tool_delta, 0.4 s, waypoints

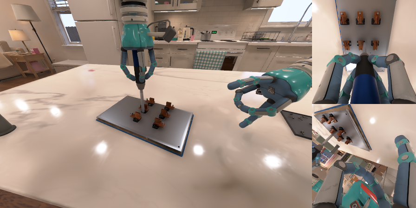R 206 153 209, -81 57 -10, 12 -1 -99, 0, tips 0 -4 110, 75 0 122, 0 6 111, -75 0 122. L -48 107 309, 1 100 -1, 33 -1 -94, 24, tips 0 19 122, 18 0 122, 0 -18 122, -19 0 122. Base. Camera 262, 0 56 83, 100 0 0

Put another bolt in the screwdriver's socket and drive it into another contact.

R500500500500500500501t500504497i500500500m500492494r499500500 L517513458493508492486t500472480i461500466m500539467r540500467 B500500500
